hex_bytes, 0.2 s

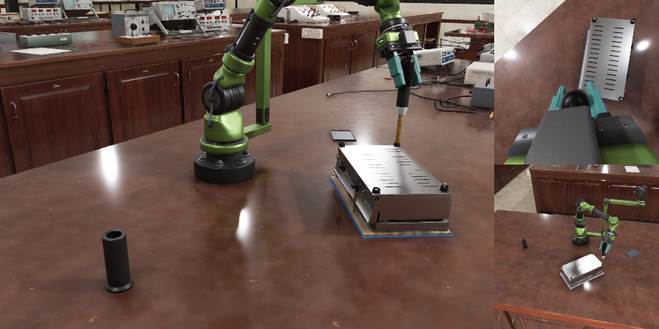R 397 213 1148, 19 86 -47, -93 0 -37, 39. Camera 479, 0 35 94, 100 0 0

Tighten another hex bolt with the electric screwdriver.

800800800800800800B08
